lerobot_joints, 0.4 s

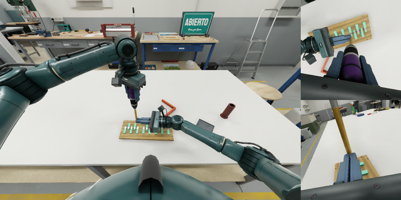R joints 37 26 -65 84 132 -30 89, 465 68 96, 17 97 -15, 99 -17 0, 2. L joints 90 26 -78 95 90 -102 37, 465 76 265, 2 0 -100, 53 85 1, 32. Torso joints 392. Base. Head 0 42. Camera 113 0 566, 74 0 -67, 0 -100 0
{"right_j1.pos": 37.1, "right_j2.pos": 26.4, "right_j3.pos": -64.8, "right_j4.pos": 83.6, "right_j5.pos": 131.9, "right_j6.pos": -29.8, "right_j7.pos": 88.6, "right_grip.pos": 1, "left_j1.pos": 89.6, "left_j2.pos": 25.5, "left_j3.pos": -77.5, "left_j4.pos": 94.7, "left_j5.pos": 90.1, "left_j6.pos": -101.9, "left_j7.pos": 37.3, "left_grip.pos": 29, "t1.pos": 391.6, "forward.pos": 0.0, "left.pos": 0.0, "turn_left.pos": 0.0, "pan.pos": 0.1, "tilt.pos": 42.0}

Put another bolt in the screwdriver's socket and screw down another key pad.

{"right_j1.pos": 37.1, "right_j2.pos": 26.5, "right_j3.pos": -64.8, "right_j4.pos": 83.6, "right_j5.pos": 131.9, "right_j6.pos": -29.8, "right_j7.pos": 88.6, "right_grip.pos": 10, "left_j1.pos": 89.8, "left_j2.pos": 25.5, "left_j3.pos": -77.5, "left_j4.pos": 94.7, "left_j5.pos": 90.0, "left_j6.pos": -102.0, "left_j7.pos": 37.3, "left_grip.pos": 0, "t1.pos": 391.7, "forward.pos": 0.0, "left.pos": -0.1, "turn_left.pos": 0.0, "pan.pos": 0.2, "tilt.pos": 42.0}
